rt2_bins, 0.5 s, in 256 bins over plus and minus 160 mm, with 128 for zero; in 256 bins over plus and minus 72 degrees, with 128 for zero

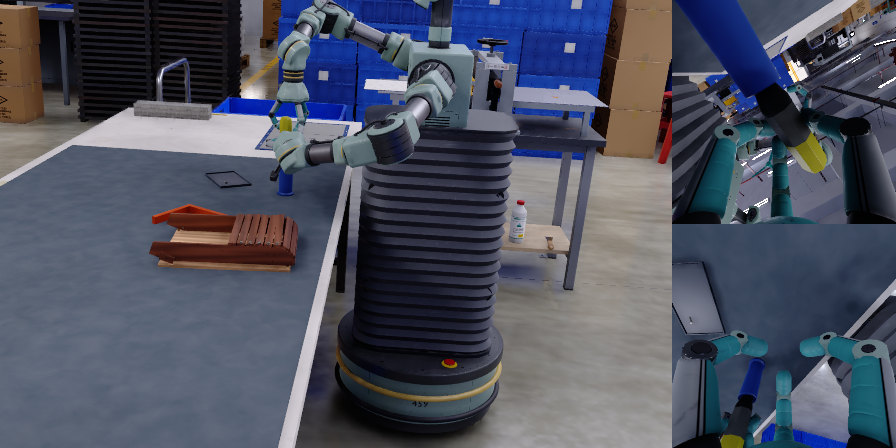R 442 36 147, -1 0 -100, -100 1 1, 40, tips 0 -28 132, 24 14 133, -24 14 132. L 430 204 156, 17 -98 -7, 98 17 0, 26, tips 0 30 147, 8 -13 142, -11 -13 141. Base. Camera 177 2300 652, 5 -94 -33, -100 -7 5

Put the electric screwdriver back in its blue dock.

0 128 128 128 128 128 128 184 128 128 128 128 128 128 128 128 128 128 127 127 128 128 128 199 128 150 136 138 114 134 121 119 131 128 128 128
